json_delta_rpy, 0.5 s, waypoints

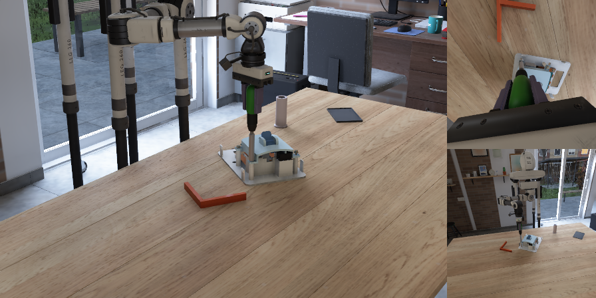R 690 -197 224, 0 1 -100, -99 17 0, 34. Base. Camera 1661 -1574 779, -57 73 -37, 79 61 0

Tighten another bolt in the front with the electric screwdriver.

{"arm": {"position": {"x": 0.4, "y": -0.7, "z": -4.8}, "rotation": {"roll": 0.0, "pitch": -0.3, "yaw": 0.0}, "grip": 0.22}, "base": {"forward": 0.0, "left": 0.2, "turn_left": 0.0}}
